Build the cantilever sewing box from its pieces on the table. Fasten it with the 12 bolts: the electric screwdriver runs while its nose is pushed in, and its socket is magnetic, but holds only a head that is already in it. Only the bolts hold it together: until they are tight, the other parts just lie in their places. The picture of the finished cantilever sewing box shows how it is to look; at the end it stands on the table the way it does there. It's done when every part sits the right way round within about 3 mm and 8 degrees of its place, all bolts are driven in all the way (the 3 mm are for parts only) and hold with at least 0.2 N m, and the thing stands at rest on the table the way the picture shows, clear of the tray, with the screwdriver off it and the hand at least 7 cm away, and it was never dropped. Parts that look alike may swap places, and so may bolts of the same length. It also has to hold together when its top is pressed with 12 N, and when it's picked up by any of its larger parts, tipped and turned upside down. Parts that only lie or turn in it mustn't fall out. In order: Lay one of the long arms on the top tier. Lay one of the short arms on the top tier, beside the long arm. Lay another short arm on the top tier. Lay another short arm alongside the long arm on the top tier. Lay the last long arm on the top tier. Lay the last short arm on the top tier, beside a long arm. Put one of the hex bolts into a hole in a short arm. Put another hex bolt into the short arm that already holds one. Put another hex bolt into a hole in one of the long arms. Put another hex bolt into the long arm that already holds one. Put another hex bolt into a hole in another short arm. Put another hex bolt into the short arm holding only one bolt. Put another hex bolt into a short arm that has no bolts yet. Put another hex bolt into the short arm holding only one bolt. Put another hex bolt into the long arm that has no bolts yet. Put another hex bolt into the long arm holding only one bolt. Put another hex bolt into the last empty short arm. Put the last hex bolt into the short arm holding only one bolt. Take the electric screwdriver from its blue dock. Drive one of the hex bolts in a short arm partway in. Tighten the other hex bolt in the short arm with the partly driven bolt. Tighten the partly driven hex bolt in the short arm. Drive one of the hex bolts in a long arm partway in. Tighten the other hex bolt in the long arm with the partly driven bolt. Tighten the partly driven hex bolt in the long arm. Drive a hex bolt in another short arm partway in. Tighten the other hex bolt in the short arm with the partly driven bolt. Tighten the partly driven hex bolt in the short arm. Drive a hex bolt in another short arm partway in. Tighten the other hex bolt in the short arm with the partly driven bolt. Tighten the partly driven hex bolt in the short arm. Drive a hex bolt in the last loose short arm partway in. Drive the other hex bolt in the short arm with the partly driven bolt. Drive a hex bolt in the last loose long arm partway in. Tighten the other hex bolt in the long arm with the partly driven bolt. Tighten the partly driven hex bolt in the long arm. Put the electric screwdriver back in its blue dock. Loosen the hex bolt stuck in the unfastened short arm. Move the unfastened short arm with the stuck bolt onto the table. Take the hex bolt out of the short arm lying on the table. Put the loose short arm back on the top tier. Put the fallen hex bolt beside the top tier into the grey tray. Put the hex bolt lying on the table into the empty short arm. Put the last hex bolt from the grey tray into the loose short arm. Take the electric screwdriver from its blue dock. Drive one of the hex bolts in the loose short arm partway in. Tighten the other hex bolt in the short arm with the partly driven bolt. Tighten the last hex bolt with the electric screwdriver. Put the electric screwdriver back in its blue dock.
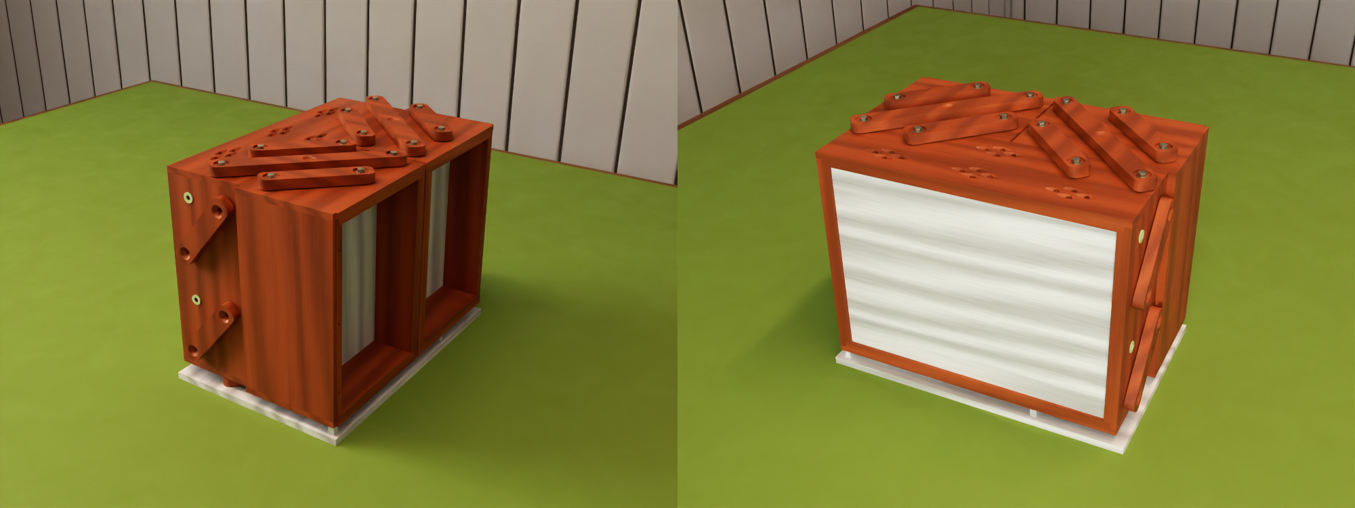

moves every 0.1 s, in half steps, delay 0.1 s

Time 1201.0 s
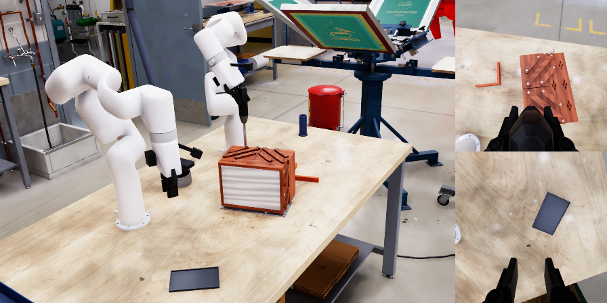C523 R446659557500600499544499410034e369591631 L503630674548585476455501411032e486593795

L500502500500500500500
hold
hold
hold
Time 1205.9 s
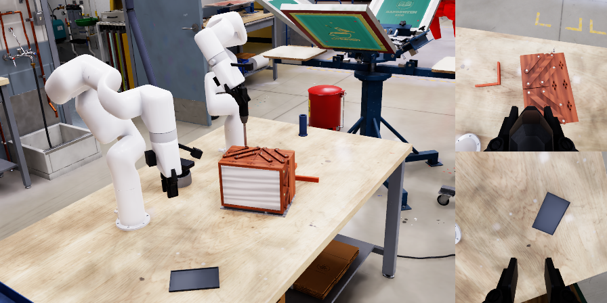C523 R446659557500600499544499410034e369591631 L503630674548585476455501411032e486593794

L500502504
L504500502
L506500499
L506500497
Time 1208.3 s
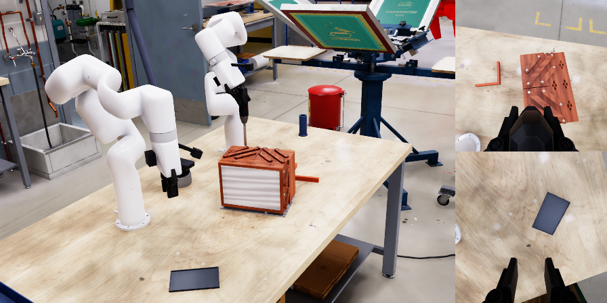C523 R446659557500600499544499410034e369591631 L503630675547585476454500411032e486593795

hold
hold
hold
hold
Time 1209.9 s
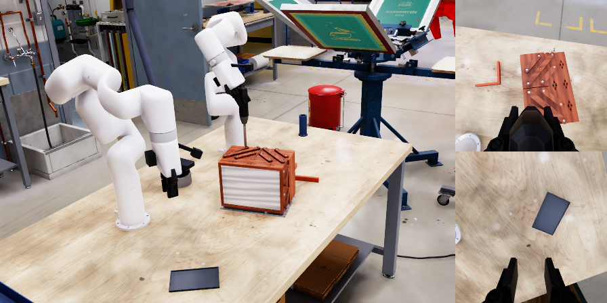C523 R446659557500600499544499410034e369591631 L503631675547585477455501411032e486593794

L502506500
hold
hold
L500502500
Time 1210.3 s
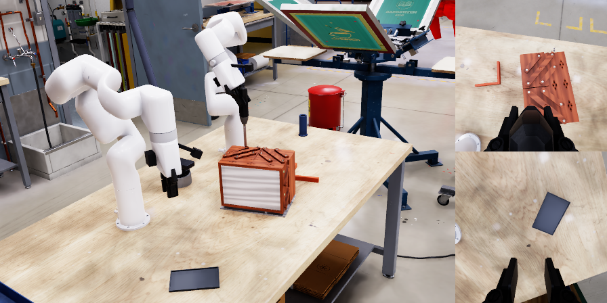C523 R446659557500600499544499410034e369591631 L503631675547585477454501411032e486593794

hold
hold
hold
hold
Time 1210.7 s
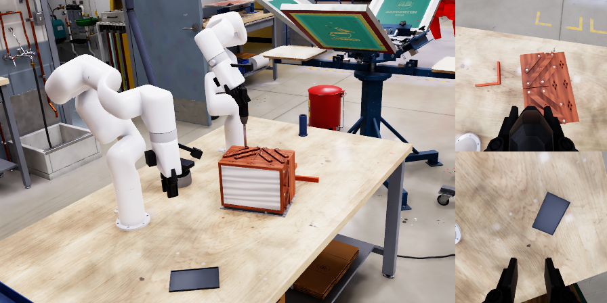C523 R446659557500600499544499410034e369591631 L503631675547585477455501411032e486593794

hold
hold
hold
hold
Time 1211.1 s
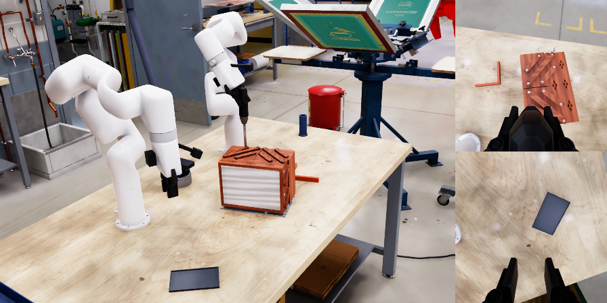C523 R446659557500600499544499410034e369591631 L503631675547585477455501411032e486593794

hold
L502502500
hold
hold
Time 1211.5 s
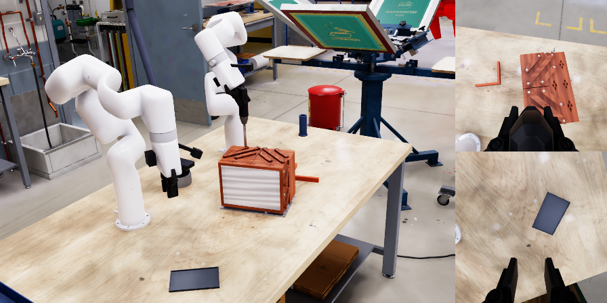C523 R446659557500600499544499410034e369591631 L503631675547585477454501411032e486593794

hold
L500500500
hold
hold
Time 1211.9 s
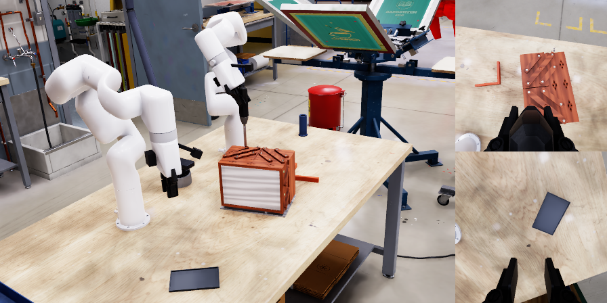C523 R446659557500600499544499410034e369591631 L503631675547585477455501411032e486593795

hold
hold
hold
hold
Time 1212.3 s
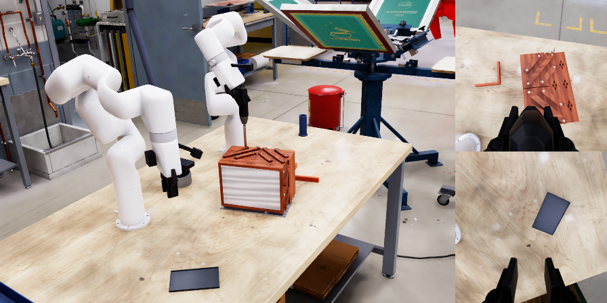C523 R446659557500600499544499410034e369591631 L503631675547585477455501411032e486593795

L502500498
L500496498
L500490498
L498480500
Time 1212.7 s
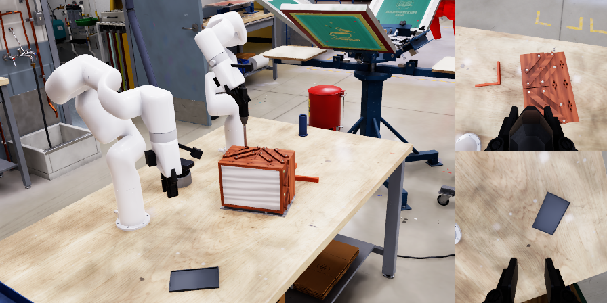C523 R446659557500600499544499410034e369591631 L503631674547585477455501411032e486593794

L498470498
L500468498
L502476500
L502482500
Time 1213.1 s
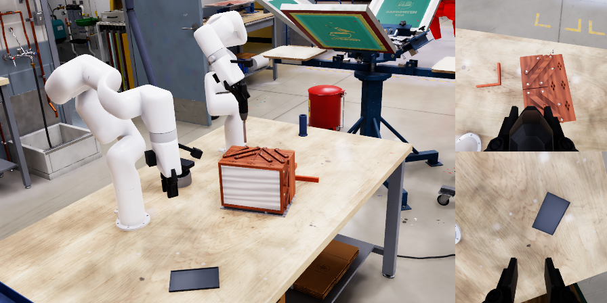C523 R446659557500600499544499410034e369591631 L503627674548585476454501411032e486593794

hold
hold
hold
hold
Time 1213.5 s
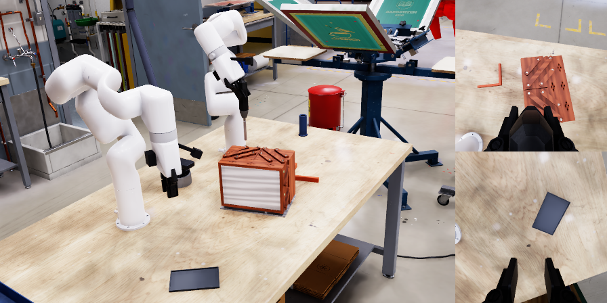C523 R446659557500600499544499410034e369591631 L504625674548585476455501411032e486592793

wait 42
L500500500500496500500
L500506502500484500500
L500514502500472500500
L500518502500466498500
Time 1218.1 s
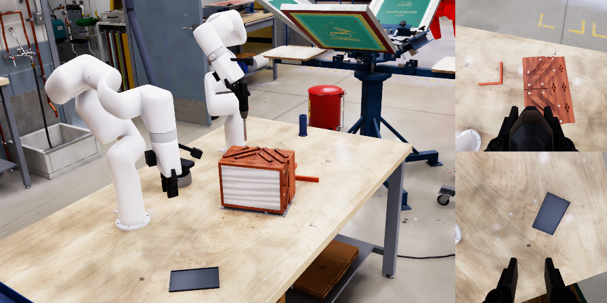C523 R446659557500600499544499410034e369591631 L504626674549585480461501408032e486592792

L500518500500466498500
L500516502500468500500
L500510500500474500500
L500508500500484500500
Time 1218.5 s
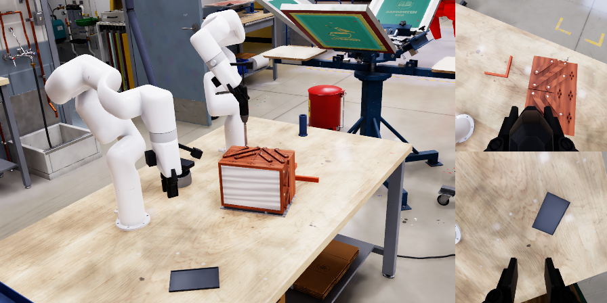C523 R446659557500600499544499410034e369591631 L504630675553585491483500401032e484590786

L500508500
hold
L500508500
L500506500
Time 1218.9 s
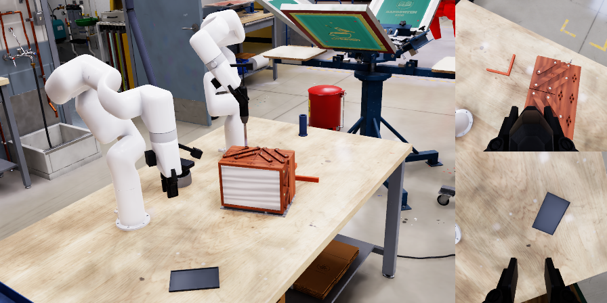C523 R446659557500600499544499410034e369591631 L504630674553585494488500401032e483589784

L500504500
hold
L500502502
hold
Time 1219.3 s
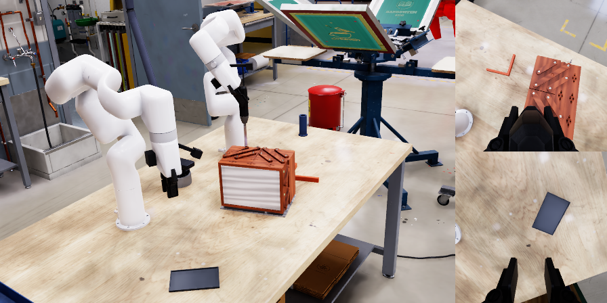C523 R446659557500600499544499410034e369591631 L504630674553584494488501401032e483589783

hold
hold
L500502500
hold
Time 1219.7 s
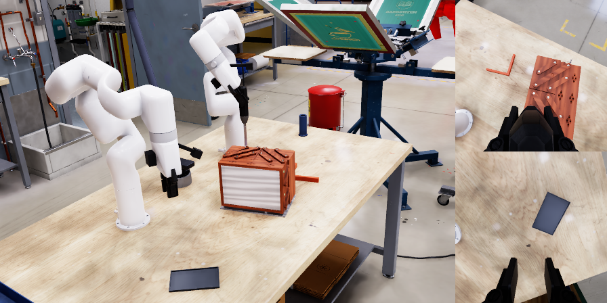C523 R446659557500600499544499410034e369591631 L504630674553584494488500401032e483589784

L500500500
hold
hold
hold
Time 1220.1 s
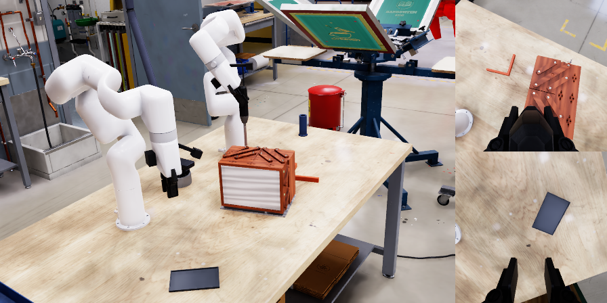C523 R446659557500600499544499410034e369591631 L504630674553584494488500401032e483589784

hold
hold
hold
hold
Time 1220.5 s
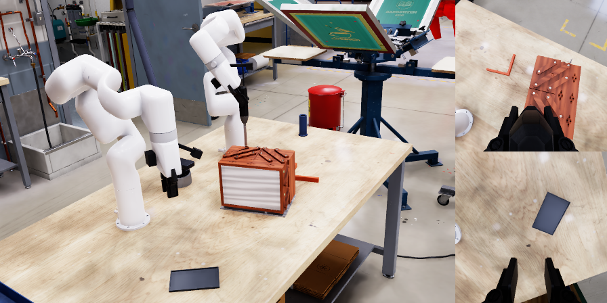C523 R446659557500600499544499410034e369591631 L504630674553585494488500401032e483589784

hold
hold
hold
hold
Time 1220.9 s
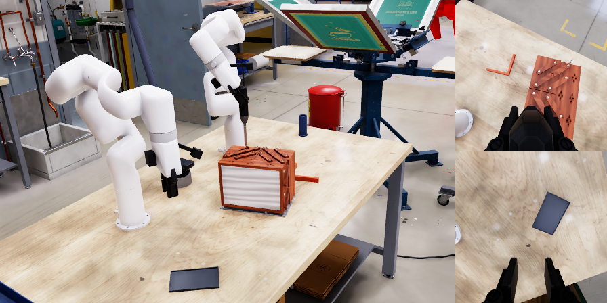C523 R446659557500600499544499410034e369591631 L504630674553585494488500401032e483589784

hold
L500500502
L502500502
hold
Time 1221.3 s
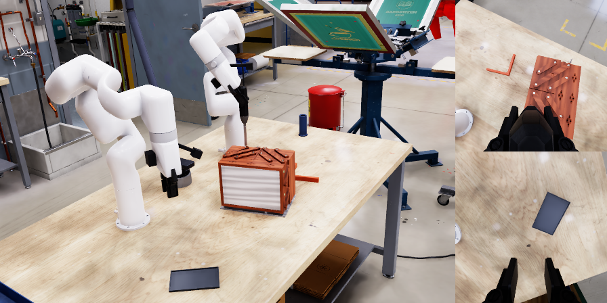C523 R446659557500600499544499410034e369591631 L504630675553585494488500401032e483589784

L504500500
hold
L502500498
hold
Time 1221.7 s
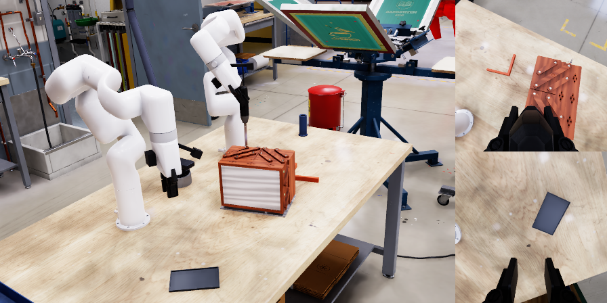C523 R446659557500600499544499410034e369591631 L504630675553585494488501401032e483589784

L500500496
L498500498
L496500500
hold
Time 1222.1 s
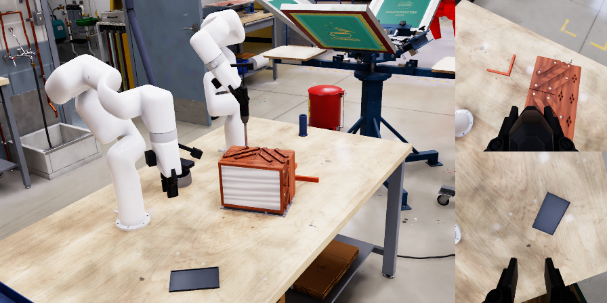C523 R446659557500600499544499410034e369591631 L504630674553584494488501401032e484589783

L498500502
L502500502
hold
hold
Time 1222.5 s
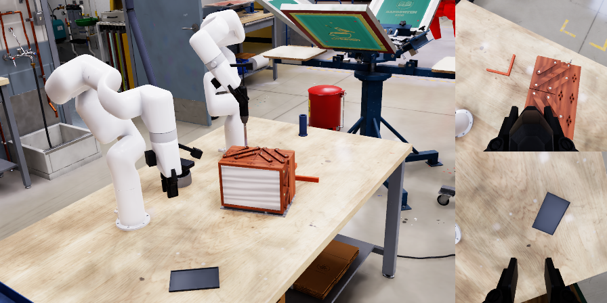C523 R446659557500600499544499410034e369591631 L504630675553585494488500401032e483589784

hold
hold
hold
hold
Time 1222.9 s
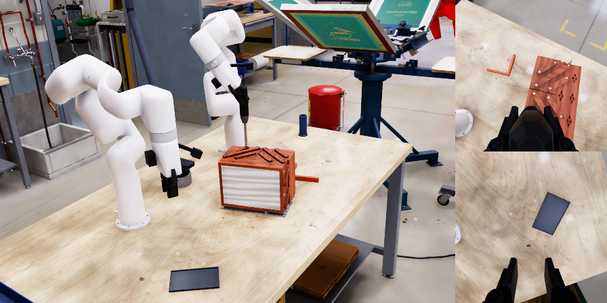C523 R446659557500600499544499410034e369591631 L504630675553585494488501401032e483589784

hold
hold
hold
hold
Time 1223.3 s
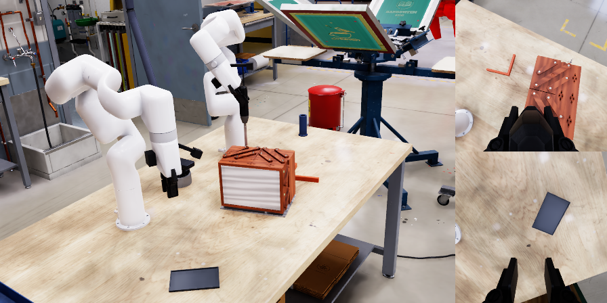C523 R446659557500600499544499410034e369591631 L504630675553585494488501401032e483589784

hold
hold
L502500498
L502500496
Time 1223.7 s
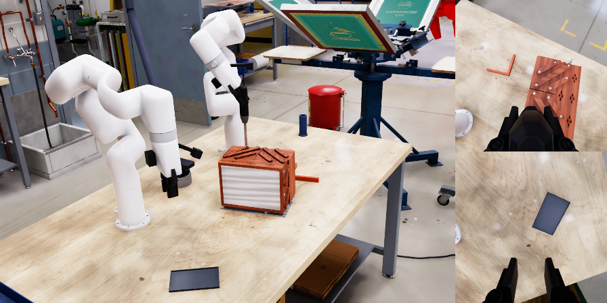C523 R446659557500600499544499410034e369591631 L504630675553585494488501401032e483589784

L500502496
L498500498
L496500500
L496500502
